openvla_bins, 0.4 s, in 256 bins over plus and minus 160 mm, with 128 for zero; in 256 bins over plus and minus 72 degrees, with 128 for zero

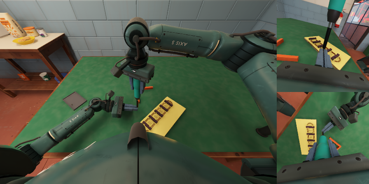R -4 -15 397, 0 66 75, -86 -38 33, 35. L -15 90 511, 99 11 12, 0 74 -67, 2. Base. Head 0 48. Camera 516, 0 -67 -74

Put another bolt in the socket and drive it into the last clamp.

128 128 128 128 128 128 2 129 128 128 128 131 125 8 128 128 128 128 128
